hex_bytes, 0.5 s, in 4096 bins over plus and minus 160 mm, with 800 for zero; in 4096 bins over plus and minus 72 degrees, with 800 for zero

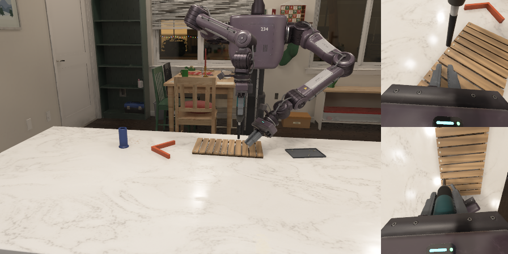R 209 308 1216, 0 100 0, 16 0 99, 33. L 256 456 1230, -72 64 -27, -36 0 93, 12. Base. Camera 1273, 0 30 95, 100 0 0

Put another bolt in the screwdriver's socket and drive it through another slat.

66788B665800800800FFF55474939781F51D7C7E32800800800
